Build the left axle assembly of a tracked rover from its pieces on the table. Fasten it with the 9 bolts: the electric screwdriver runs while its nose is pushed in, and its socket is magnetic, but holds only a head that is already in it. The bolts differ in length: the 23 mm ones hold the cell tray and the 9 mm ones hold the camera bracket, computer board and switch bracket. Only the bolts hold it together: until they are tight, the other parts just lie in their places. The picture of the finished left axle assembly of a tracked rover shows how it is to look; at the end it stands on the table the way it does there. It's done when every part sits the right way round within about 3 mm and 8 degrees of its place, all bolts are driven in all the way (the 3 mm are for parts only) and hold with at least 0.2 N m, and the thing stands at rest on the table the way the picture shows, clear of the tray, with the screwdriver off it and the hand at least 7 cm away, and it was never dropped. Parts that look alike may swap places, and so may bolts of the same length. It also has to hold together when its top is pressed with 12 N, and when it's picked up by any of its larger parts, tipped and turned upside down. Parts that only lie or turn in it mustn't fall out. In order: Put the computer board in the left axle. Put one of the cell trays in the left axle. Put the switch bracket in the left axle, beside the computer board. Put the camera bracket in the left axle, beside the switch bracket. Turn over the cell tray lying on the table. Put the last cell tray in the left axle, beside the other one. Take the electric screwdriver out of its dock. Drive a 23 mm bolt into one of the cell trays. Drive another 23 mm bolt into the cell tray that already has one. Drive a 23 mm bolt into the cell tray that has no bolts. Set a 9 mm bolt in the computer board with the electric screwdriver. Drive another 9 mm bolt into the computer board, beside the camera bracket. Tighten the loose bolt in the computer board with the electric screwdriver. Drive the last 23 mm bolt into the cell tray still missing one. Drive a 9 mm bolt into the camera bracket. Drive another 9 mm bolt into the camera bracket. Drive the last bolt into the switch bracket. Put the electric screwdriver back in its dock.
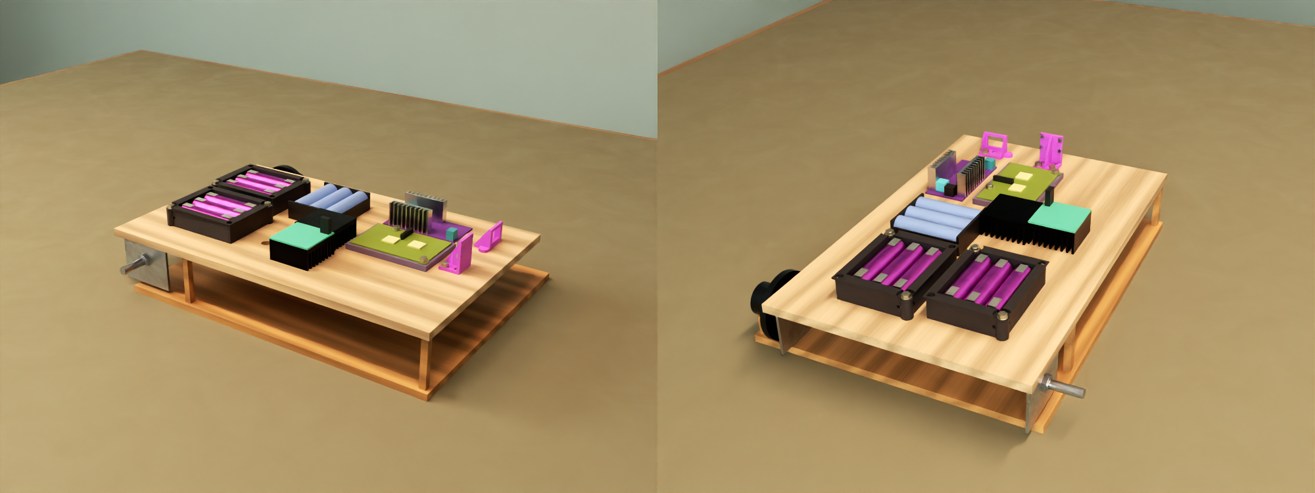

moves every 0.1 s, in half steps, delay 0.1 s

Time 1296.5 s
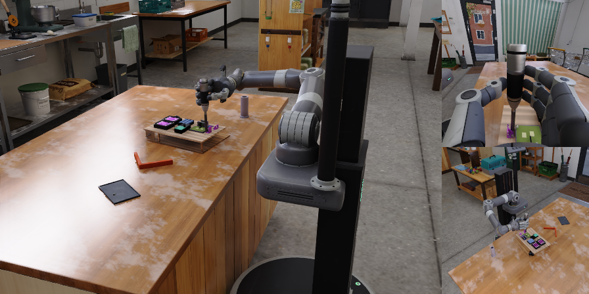C523 R480634696447502415415501553028t500473675i530524678m500524678r470524677e590619689

hold
hold
R500498500
hold
hold
R500500498
hold
R500500500
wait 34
Rt500525490
hold
hold
hold
hold
hold
Rt500526489m500488496r500483494
Rt500528488i500483494m500487496r500482493
hold
hold
hold
hold
hold
hold
hold
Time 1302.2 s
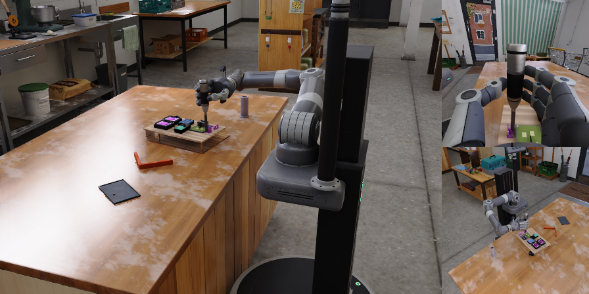C523 R480634696447502415415501553028t500473675i530524678m500524678r470524677e590619689

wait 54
R500502500
hold
R500506498
R500508500
R500508500
R500508500
R500508500
hold
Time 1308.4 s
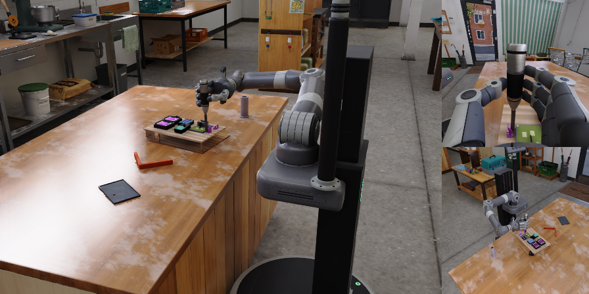C523 R480635695448502415415501552028t500473675i530524678m500524678r470524677e590620689

hold
hold
hold
R498506500
hold
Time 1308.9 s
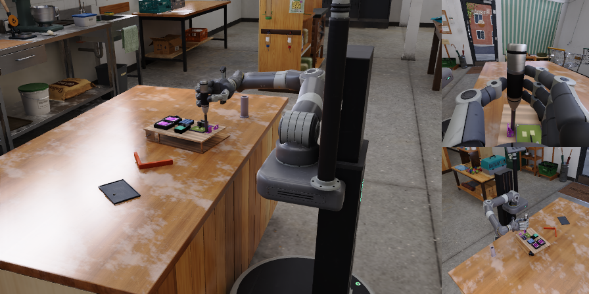C523 R480635695448502415415501553027t500473675i530524678m500524678r470524677e590620689

Ri500482494
hold
hold
hold
R500506500
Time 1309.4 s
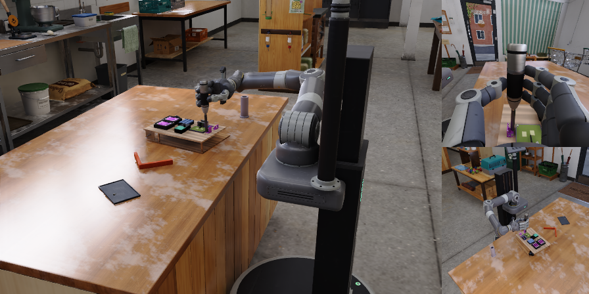C523 R480636695448502415415501552027t500473675i530524678m500524678r470524677e590620689

hold
hold
R500506500
R500508500
hold
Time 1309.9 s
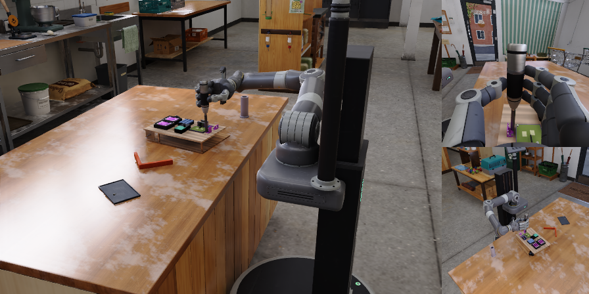C523 R480636695448502415415501552027t500473675i530524678m500524678r470524677e590620689

hold
hold
hold
hold
hold
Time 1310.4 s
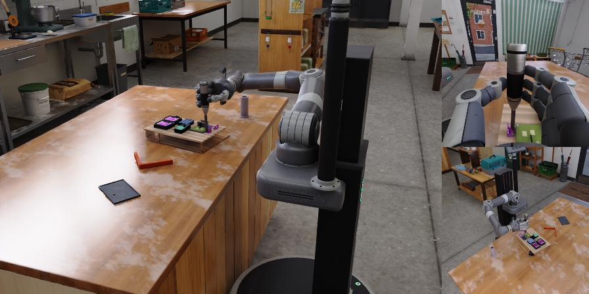C523 R480636695448502415415501552027t500473675i530524678m500524678r470524677e590620689

hold
R498506500
hold
R500506500
hold
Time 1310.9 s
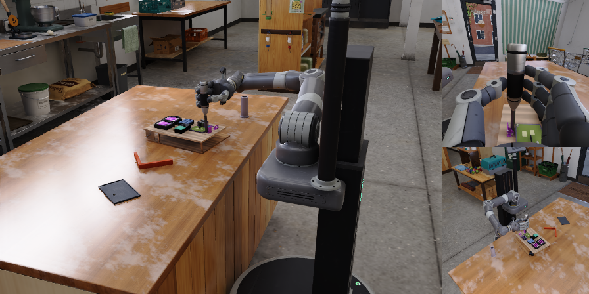C523 R480636695448502415415501552027t500473675i530524678m500524678r470524677e590620690

Rt500526489i500480492m500486495
Rm500485495
hold
Ri500481493
hold
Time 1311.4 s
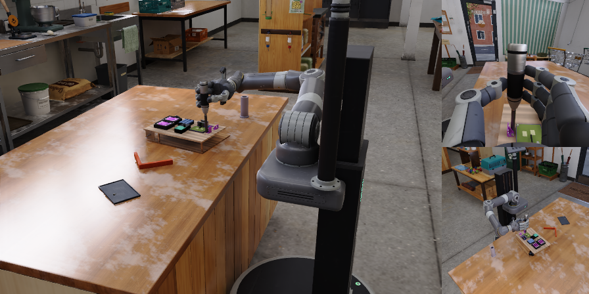C523 R480636695448502415415501552027t500474675i530524678m500524678r470524677e590620690

hold
hold
hold
hold
hold
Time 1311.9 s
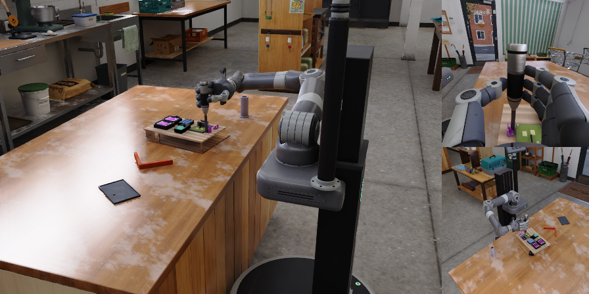C523 R480636695448502415415501552027t500474675i530524678m500524678r470524677e590620689

hold
hold
R500502500
R500496500e502504500
R500488500
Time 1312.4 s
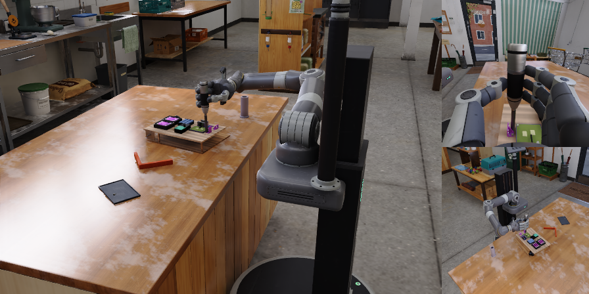C523 R480636695448502415415501552027t500474675i530524678m500524678r470524677e590620689

R500484500
R500478498
R500480500
R498486500
Rt500526490
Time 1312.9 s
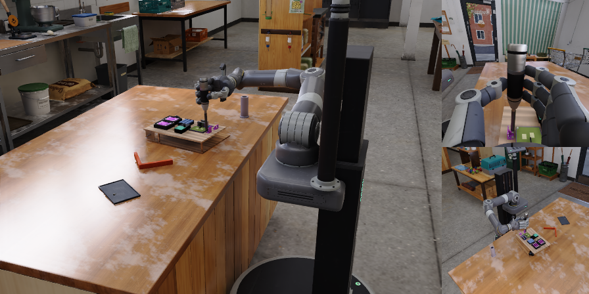C523 R480632695447502415415501553027t500474675i530524678m500524678r470524677e591619689

hold
hold
Rt500527489
Rr500482494
hold
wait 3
